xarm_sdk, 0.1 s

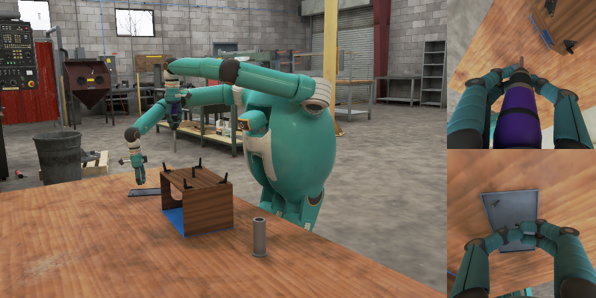R 502 -387 797, -10 0 -100, -45 -89 5, 0, tips 0 -6 128, 12 5 129, -12 5 129. L 407 -204 1090, 1 -4 -100, 77 64 -2, 21, tips 0 19 144, 12 -20 146, -12 -17 146. Base. Camera 1099 1338 1319, -51 -84 -20, -85 52 -3
right.set_servo_cartesian([502.3, -386.9, 797.4, 177.4, 4.9, -27.0])
right.set_gripper_position(0)
right.move_thumb(0.0, -5.7, 127.7)
right.move_index(11.5, 5.0, 129.3)
right.move_middle(-11.5, 5.1, 129.2)
left.set_servo_cartesian([407.4, -203.8, 1090.4, -179.0, 2.4, 130.1])
left.set_gripper_position(139)
left.move_thumb(0.0, 19.3, 144.3)
left.move_index(11.5, -19.5, 146.1)
left.move_middle(-11.5, -17.1, 145.6)
base.move(0.0, 0.0, 0.0)

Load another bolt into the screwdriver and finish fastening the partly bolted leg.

right.set_servo_cartesian([497.3, -377.4, 830.4, 182.3, 6.1, -24.0])
right.move_thumb(0.0, -5.0, 127.4)
right.move_index(11.5, 4.4, 129.2)
right.move_middle(-11.5, 4.7, 128.6)
left.set_servo_cartesian([407.2, -203.6, 1091.4, -179.0, 2.4, 130.1])
left.set_gripper_position(37)
left.move_thumb(0.0, -10.0, 128.9)
left.move_index(11.5, 5.6, 135.9)
left.move_middle(-11.5, 2.5, 137.0)
base.move(-0.1, 0.1, 0.0)
